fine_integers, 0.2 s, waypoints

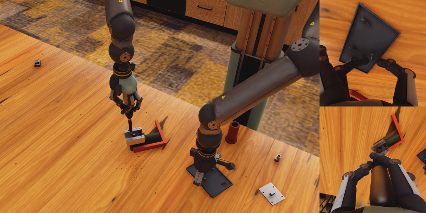R 550 -263 962, 0 -5 -100, -35 94 -5, 25, tips 0 -7 144, 23 2 146, 0 36 145, -23 1 146. L 543 64 782, -5 -1 -100, 100 7 -5, 16, tips 0 18 129, 23 -102 129, 0 -16 131, -23 -102 129. Base. Camera 1122 255 1679, -61 -39 -69, -54 84 0
55003,-26344,96193,5498,-30875,751,2548,0,-724,14430,2303,217,14604,0,3594,14533,-2303,89,14578,54276,6410,78228,-21140,-22768,639,1578,0,1774,12887,2303,-10202,12937,0,-1574,13056,-2303,-10232,12920,0,0,0

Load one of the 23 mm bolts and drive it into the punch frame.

54988,-26401,96179,5500,-30872,745,1067,0,1133,13410,2303,106,14601,0,1276,13932,-2303,-15,14488,54266,6426,78232,-21141,-22768,637,1559,0,1790,12884,2303,-10167,12968,0,-1499,13049,-2303,-10237,12915,-4,3,2
